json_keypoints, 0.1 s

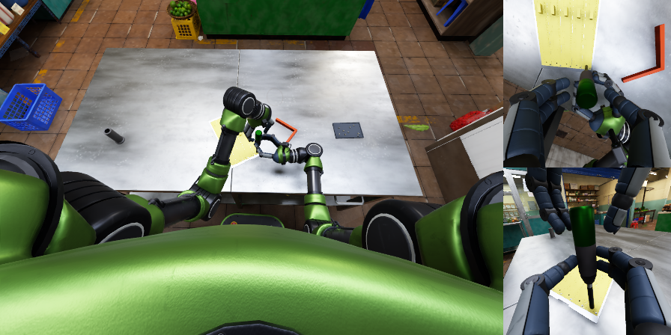R 481 -9 887, 49 87 -1, 87 -49 0, 23, tips 0 -21 145, 12 19 146, -12 19 146. L 486 -2 943, 0 0 -100, 51 -86 0, 50, tips 0 34 145, 12 -33 146, -12 -33 146. Base. Camera 89 3 1577, 36 2 -93, 6 -100 0
{"right": {"points": [421.7, -113.8, 887.8, 461.9, 1.3, 887.2, 499.3, -19.8, 887.2], "thumb": [0.0, -20.7, 144.7], "index": [11.5, 19.4, 145.9], "middle": [-11.5, 19.3, 145.9]}, "left": {"points": [485.6, -2.1, 1062.7, 503.6, -32.3, 942.8, 468.1, 28.0, 942.7], "thumb": [0.0, 34.2, 145.1], "index": [11.5, -33.2, 146.5], "middle": [-11.5, -32.8, 146.4]}, "base": [0.0, 0.0, 0.000]}

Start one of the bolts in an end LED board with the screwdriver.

{"right": {"points": [421.8, -113.8, 887.6, 468.5, -2.4, 887.0, 492.9, -16.1, 886.9], "thumb": [0.0, 0.1, 135.8], "index": [11.5, 3.0, 139.8], "middle": [-11.5, 2.1, 139.2]}, "left": {"points": [485.5, -1.5, 1063.1, 499.4, -24.7, 943.2, 472.1, 21.6, 943.1], "thumb": [0.0, 22.2, 143.1], "index": [11.5, -23.2, 145.5], "middle": [-11.5, -23.7, 145.4]}, "base": [0.1, 0.0, 0.001]}
